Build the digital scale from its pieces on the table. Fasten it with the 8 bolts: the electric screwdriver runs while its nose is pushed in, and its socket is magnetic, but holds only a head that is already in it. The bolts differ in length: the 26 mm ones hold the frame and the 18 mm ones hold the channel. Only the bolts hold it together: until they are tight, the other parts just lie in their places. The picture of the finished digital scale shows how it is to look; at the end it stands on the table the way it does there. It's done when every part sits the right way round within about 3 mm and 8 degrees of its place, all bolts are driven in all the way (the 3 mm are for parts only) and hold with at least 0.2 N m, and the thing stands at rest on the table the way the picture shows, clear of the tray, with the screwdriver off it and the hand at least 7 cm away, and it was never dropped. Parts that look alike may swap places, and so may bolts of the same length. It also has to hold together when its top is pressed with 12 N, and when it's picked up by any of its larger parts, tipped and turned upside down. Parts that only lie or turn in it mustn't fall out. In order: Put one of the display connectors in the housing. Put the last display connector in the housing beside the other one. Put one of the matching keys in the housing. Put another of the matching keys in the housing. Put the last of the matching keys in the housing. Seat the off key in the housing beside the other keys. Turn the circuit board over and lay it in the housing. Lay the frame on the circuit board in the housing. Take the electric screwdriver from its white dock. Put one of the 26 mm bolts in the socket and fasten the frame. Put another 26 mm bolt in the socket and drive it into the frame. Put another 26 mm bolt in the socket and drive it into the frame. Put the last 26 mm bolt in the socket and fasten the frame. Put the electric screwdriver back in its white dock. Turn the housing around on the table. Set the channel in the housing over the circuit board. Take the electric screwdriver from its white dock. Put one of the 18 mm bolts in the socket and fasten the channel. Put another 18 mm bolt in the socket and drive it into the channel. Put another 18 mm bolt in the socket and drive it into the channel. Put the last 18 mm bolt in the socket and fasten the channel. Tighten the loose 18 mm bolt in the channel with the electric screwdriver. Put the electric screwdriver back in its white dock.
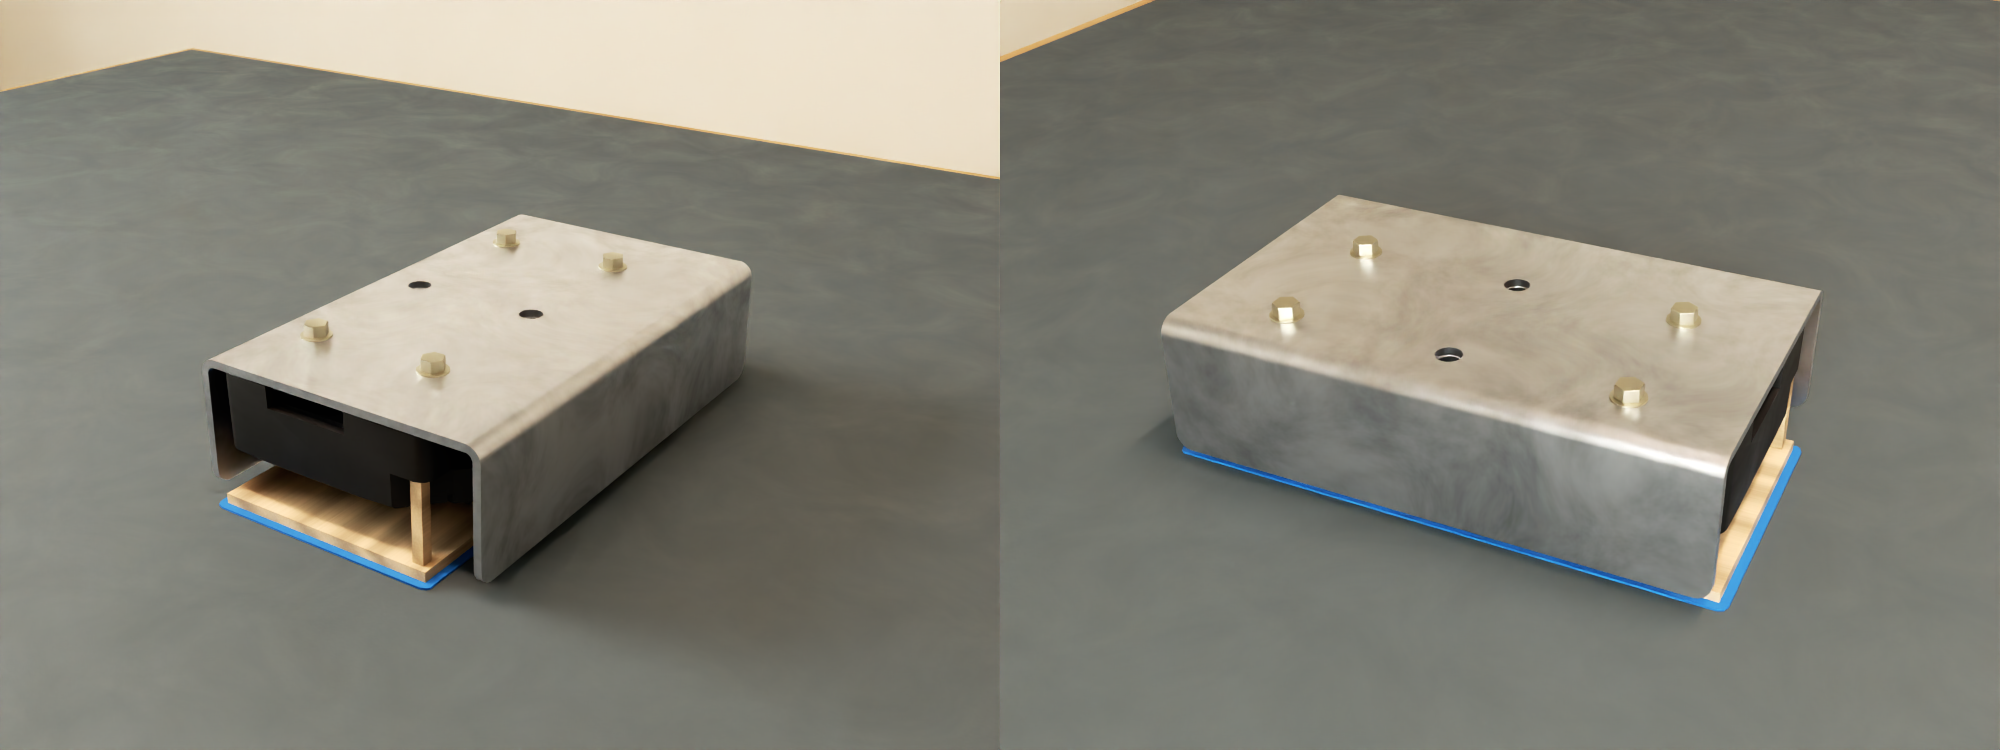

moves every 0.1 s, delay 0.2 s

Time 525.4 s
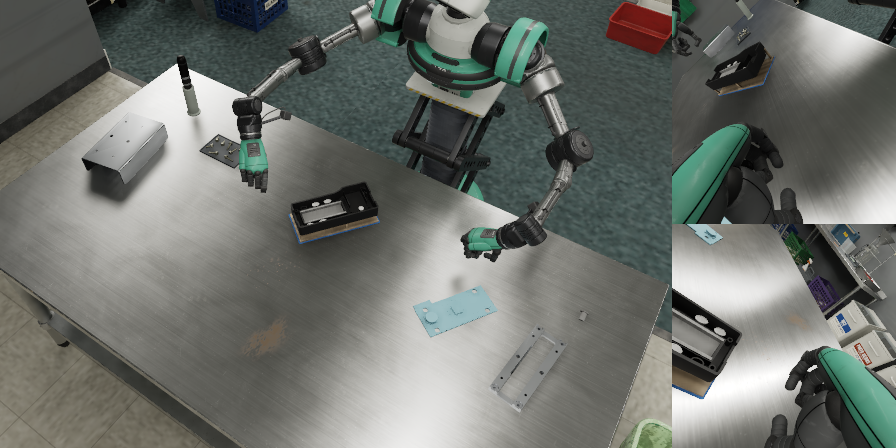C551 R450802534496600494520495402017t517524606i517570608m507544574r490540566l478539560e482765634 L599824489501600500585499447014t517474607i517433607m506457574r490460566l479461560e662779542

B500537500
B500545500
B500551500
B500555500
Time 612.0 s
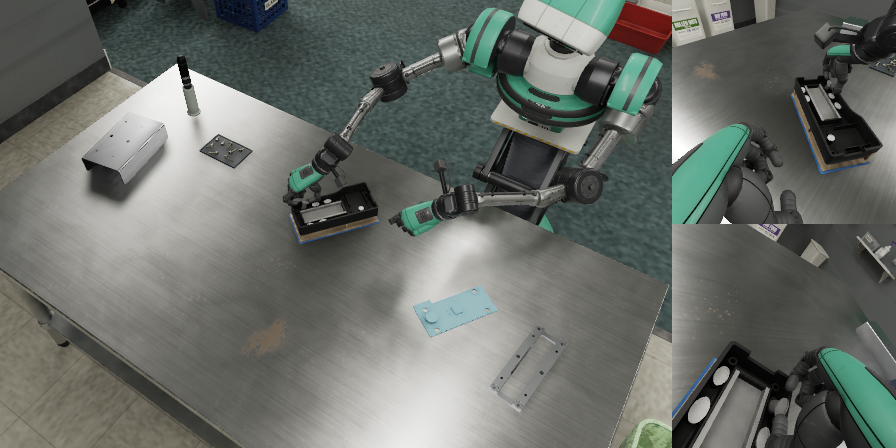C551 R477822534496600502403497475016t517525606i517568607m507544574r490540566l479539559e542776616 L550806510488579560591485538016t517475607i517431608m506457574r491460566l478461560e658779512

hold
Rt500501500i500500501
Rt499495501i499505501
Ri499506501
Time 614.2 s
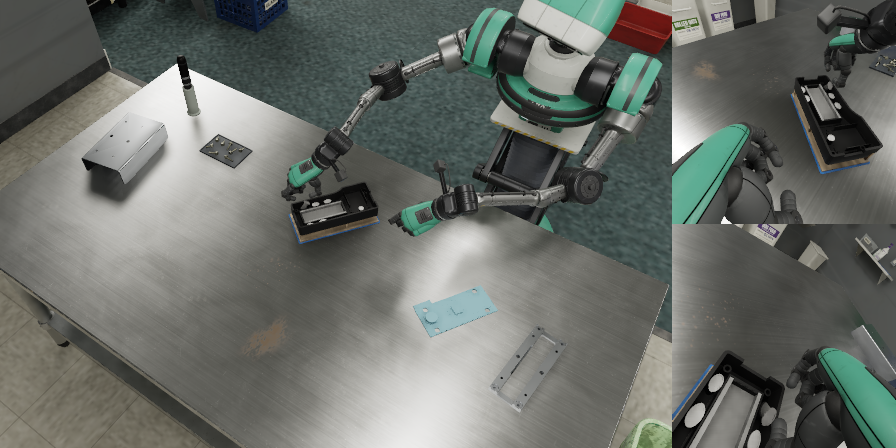C551 R477814534496600502403497475022t516521607i516573608m507544574r490540566l479539559e541774616 L550806510488579560591485538016t517475607i517431608m506457574r491460566l478461560e658779512

hold
hold
hold
hold
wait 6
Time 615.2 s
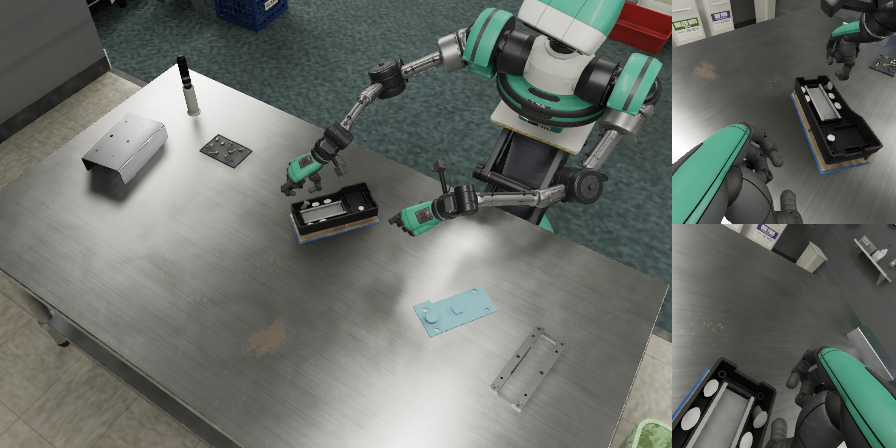C551 R477811534496600502403497475022t516521607i517572608m507544574r490540566l479539559e541773616 L550806510488579560591485538016t517475607i517431608m506457574r491460566l478461560e658779512

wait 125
Rt500501500i500499500
R502502501498500503500t501505500i501495500e499499507
R504507502496501507500
R506511502496501510500i501495500
R508514502495500511500t500502500i500498500
R506514501496500509500
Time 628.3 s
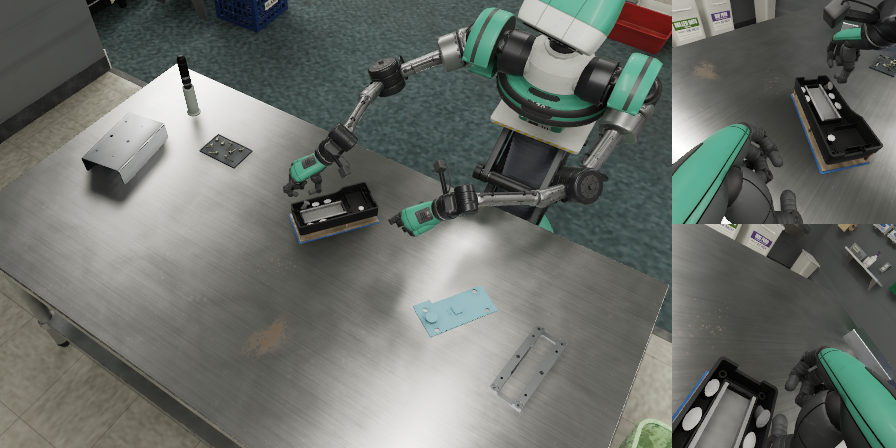C551 R479814534487599498404487476015t517526607i518567608m507544574r490540566l479539559e541775621 L550806510488579560591485538016t517475607i517431608m506457574r491460566l478461560e658779512

R503512501498500505500t500498500i500499500
R501511500499500502500t500501499i500496499m500500499r500500499l500500499
R501509500t500505498i501493498m500500497r500500497l500500497
R501506500t500507498i501494498l501500497
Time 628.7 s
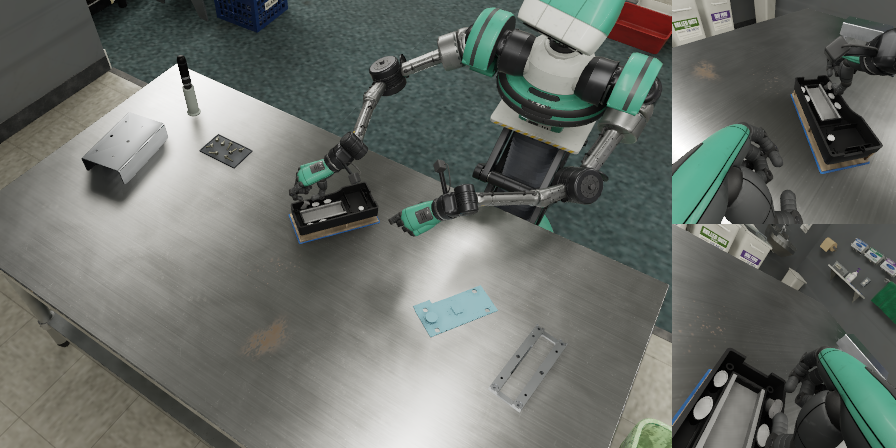C551 R480819535478597494405477477013t517526606i518565607m507544574r490540566l479539559e542777625 L550806510488579560591485538016t517475607i517431608m506457574r491460566l478461560e658779512

R500502500t500500501i499503501m500500502r500500501l500500502
Ri499506502m500500502l500500502
Ri499506502m500500502
Ri500502500l500500501
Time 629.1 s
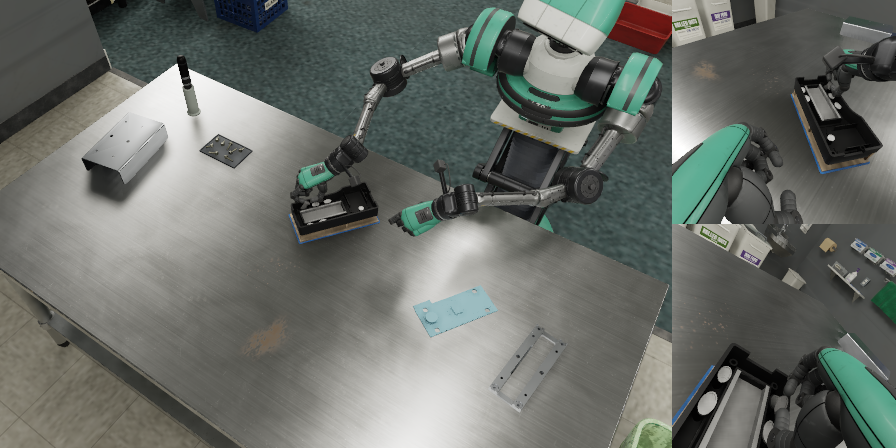C551 R480821535478597494405477477010t517529606i518564607m507543574r491540565l479539559e542778625 L550806510488579560591485538016t517475607i517431608m506457574r491460566l478461560e658779512

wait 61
R500500501
R501502501500500501500
R501504500
R501504500
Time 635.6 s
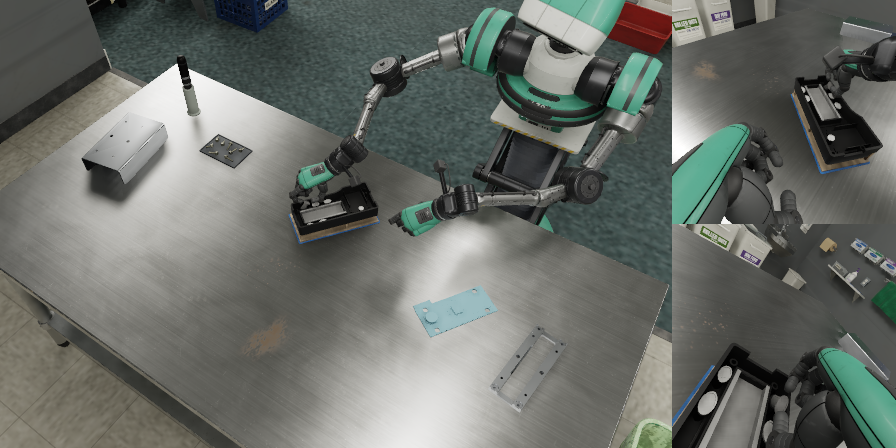C551 R480821535478597494405477477012t517528607i518566607m507543574r490540566l478539560e542778625 L550806510488579560591485538016t517475607i517431608m506457574r491460566l478461560e658779512

R500504500
hold
R499501500
R498500500
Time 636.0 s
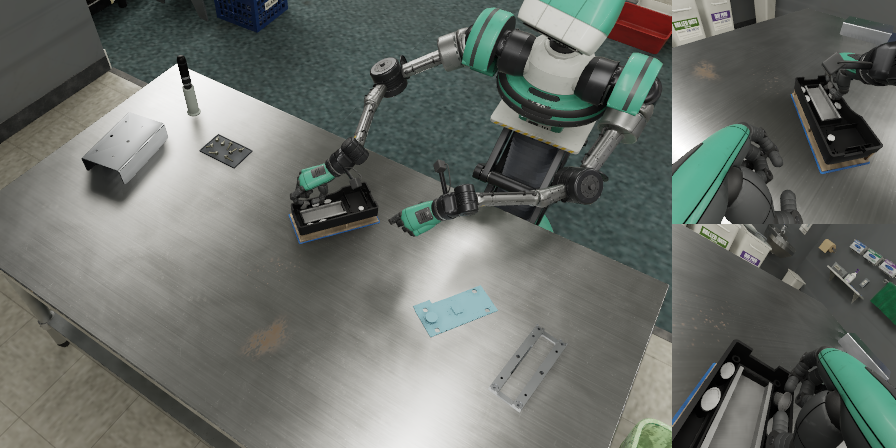C551 R480823535477597494406476477012t517528607i518566607m507543574r490540566l478539560e543778625 L550806510488579560591485538016t517475607i517431608m506457574r491460566l478461560e658779512

R498499500
R499498500
R499497500t500500499
R499496500
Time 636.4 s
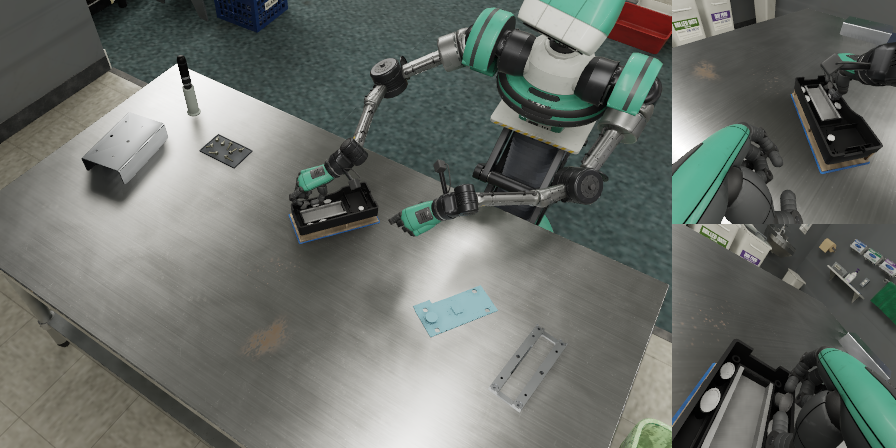C551 R479823534477597494406477477012t517528607i518566607m507543574r490540566l478539560e543778624 L550806510488579560591485538016t517475607i517431608m506457574r491460566l478461560e658779512

R499496500
R500497500
R499497500
R499497500
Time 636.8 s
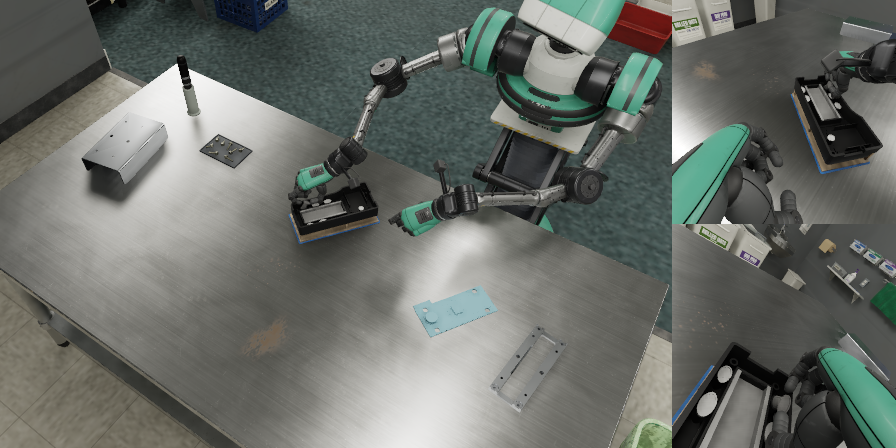C551 R479822534477597494406476477012t517528606i518566607m507543574r490540566l478539560e543778624 L550806510488579560591485538016t517475607i517431608m506457574r491460566l478461560e658779512

R499497500t500500501
R499498500
R499498500
R499499500
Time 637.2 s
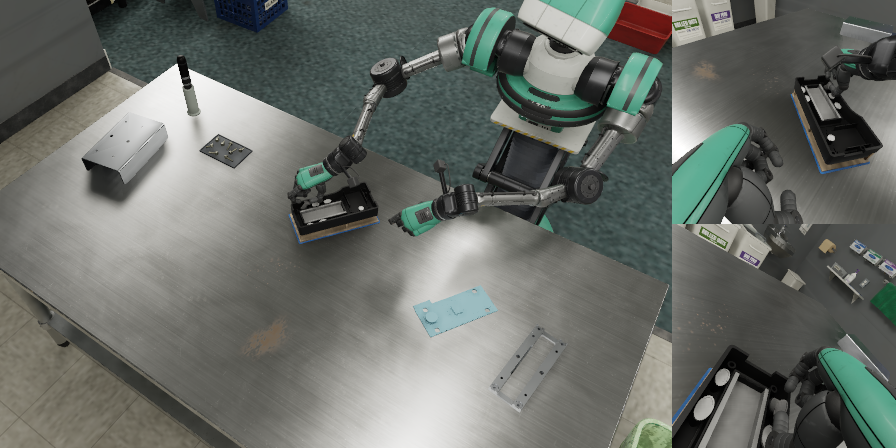C551 R478821534477597494406476477012t517528606i518566607m507543574r490540566l478539560e542778624 L549806510488579560591485538016t517475607i517431608m506457574r491460566l478461560e658779512

R499499500
hold
hold
R500500500
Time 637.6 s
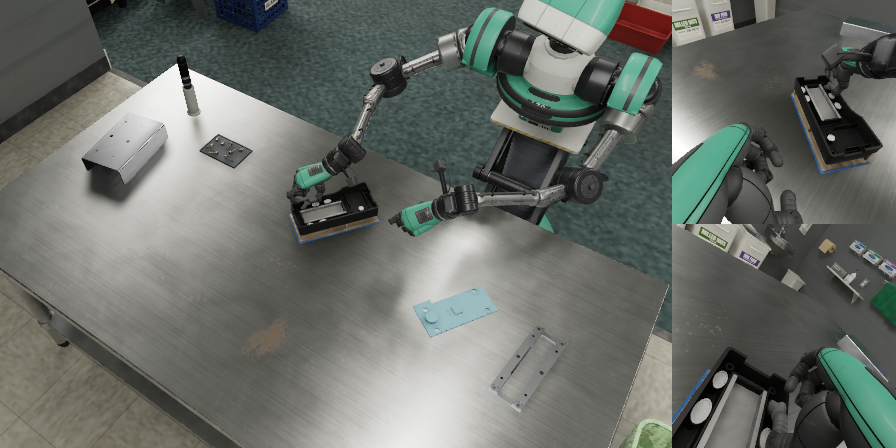C551 R478821534477597494406477477012t517528607i518566607m507543574r490540566l478539560e542778624 L550806510488579560591485538016t517475607i517431608m506457574r491460566l478461560e658779512

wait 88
R502500501
R505500502
R505502502
R504504501
R502505500
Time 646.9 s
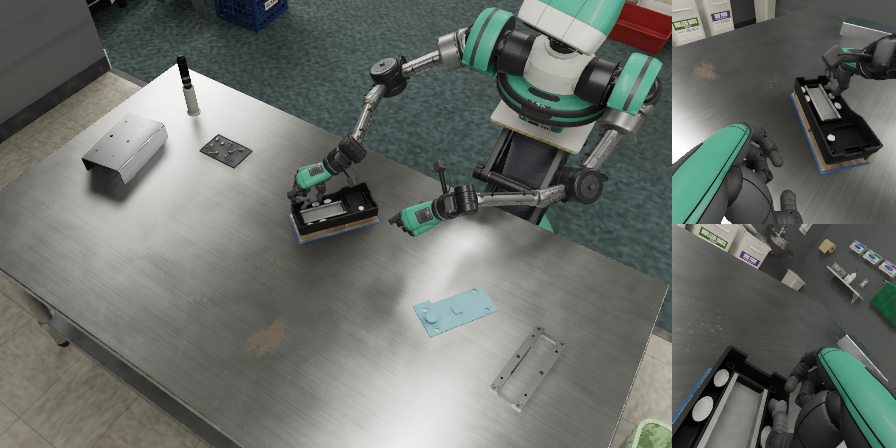C551 R479821535477597494406476477012t517528607i518566607m507543574r490540566l478539560e542778625 L549806510488579560591485538016t517475607i517431608m506457574r491460566l478461560e658779512

R501505500
R500504500
R499502500
R498500500
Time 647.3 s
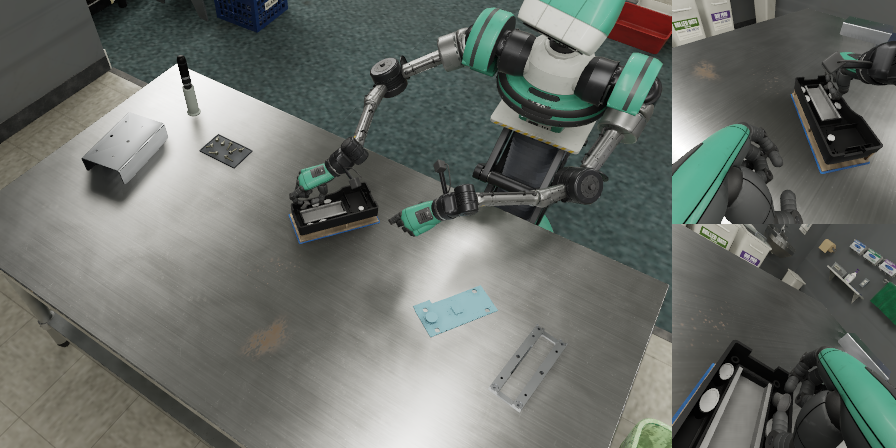C551 R480823535477597494406476477012t518528607i518566607m507543574r490540566l478539560e543779625 L550806510488579560591485538016t517475607i517431608m506457574r491460566l478461560e658779512

R498499500
R498500499t499500499
hold
R499499500
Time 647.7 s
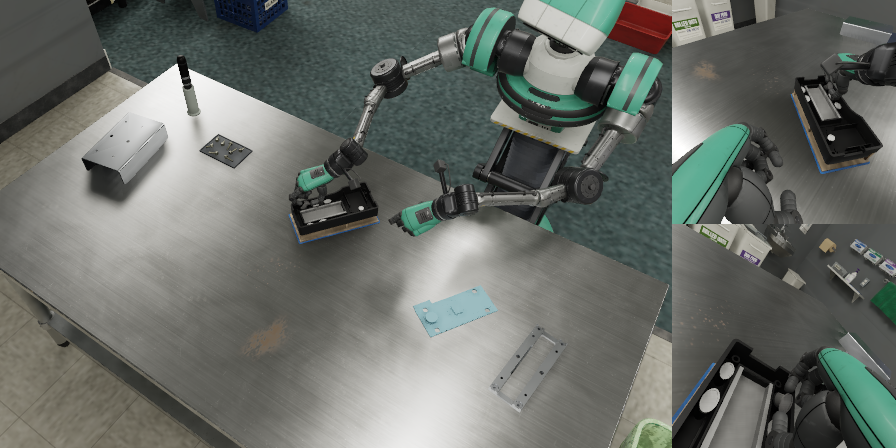C551 R479824534477597494406477477012t518528607i518566607m507543574r490540566l478539560e543779624 L550806510488579560591485538016t517475607i517431608m506457574r491460566l478461560e658779512

hold
hold
hold
hold
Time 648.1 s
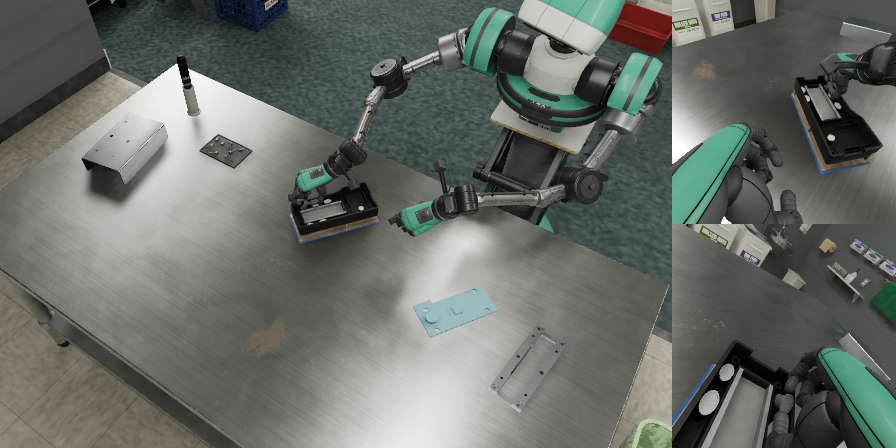C551 R479823534477597494406477477012t517527606i518566607m507543574r490540566l478539560e543779624 L550806510488579560591485538016t517475607i517431608m506457574r491460566l478461560e658779512

Rt500501501
hold
hold
hold
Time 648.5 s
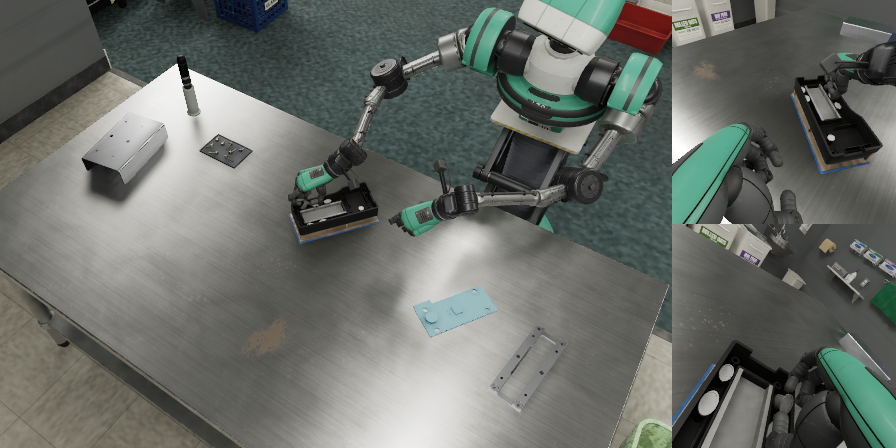C551 R479823534477597494406476477013t517527606i518566607m507543574r490540566l478539560e543779624 L550806510488579560591485538016t517475607i517431608m506457574r491460566l478461560e658779512

hold
hold
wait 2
Rt500502499
hold
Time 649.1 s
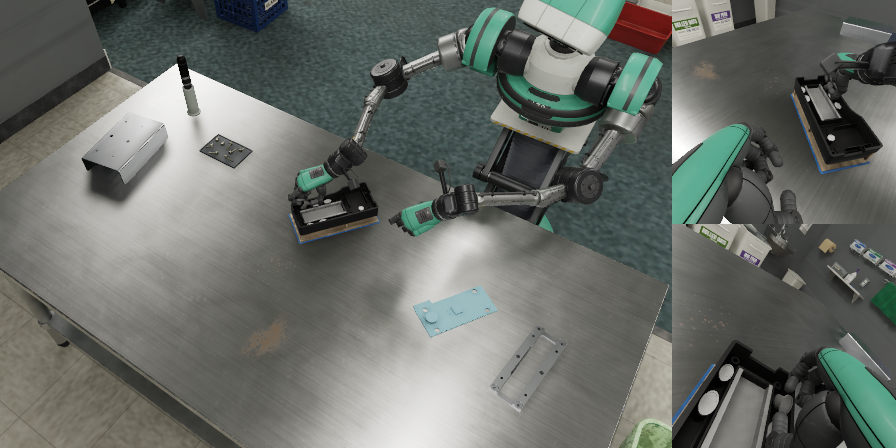C551 R479823534477597494406476477013t517527607i518566607m507543574r490540566l478539560e543779624 L550806510488579560591485538016t517475607i517431608m506457574r491460566l478461560e658779512

hold
hold
hold
hold
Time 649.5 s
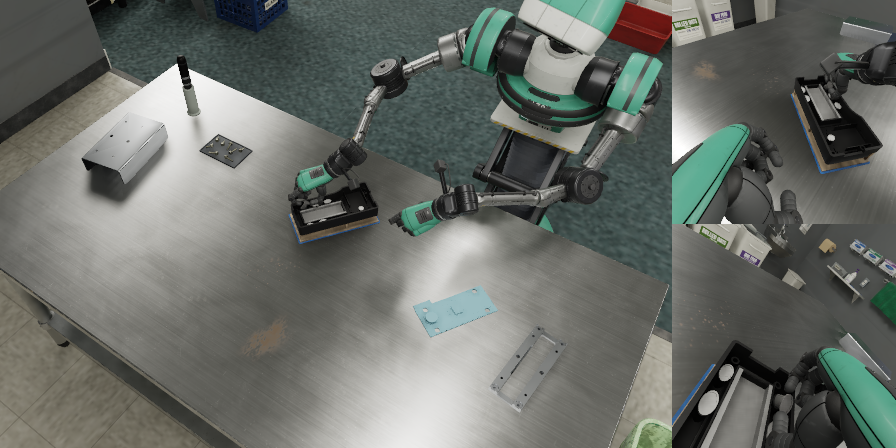C551 R479823534477597494406476477012t517528606i518566607m507543574r490540566l478539560e543779624 L550806510488579560591485538016t517475607i517431608m506457574r491460566l478461560e658779512

hold
hold
hold
hold
hold
Rt500502500
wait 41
Rt499501500
hold
hold
hold
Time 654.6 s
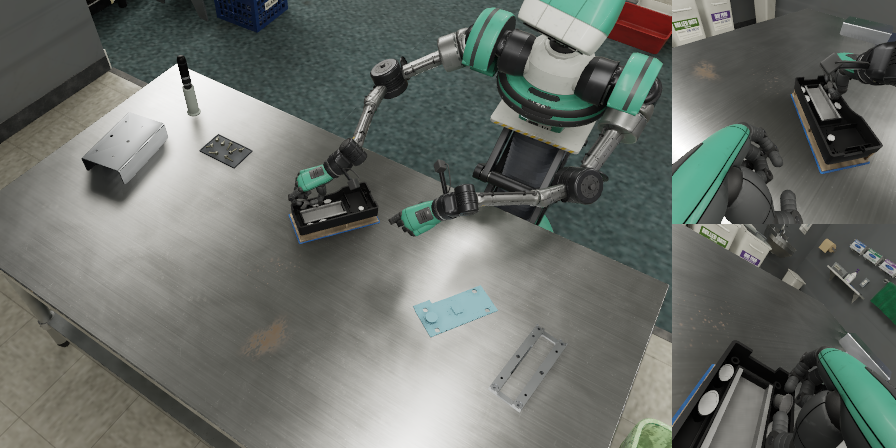C551 R479823534477597494406476477012t517528606i518566607m507543574r490540566l478539560e543779624 L550806510488579560591485538016t517475607i517431608m506457574r491460566l478461560e658779512

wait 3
Rt500502499
hold
hold
Rt500501500
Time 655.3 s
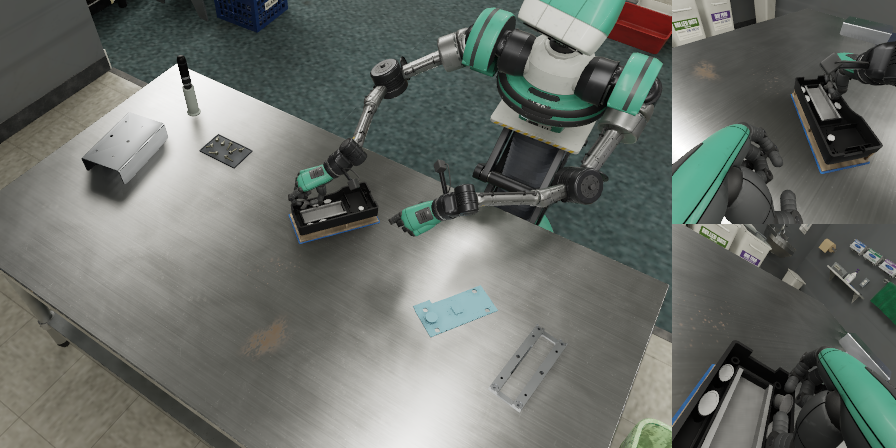C551 R479823534477597494406476477012t517528606i518566607m507543574r490540566l478539560e543779624 L550806510488579560591485538016t517475607i517431608m506457574r491460566l478461560e658779512

hold
hold
hold
hold
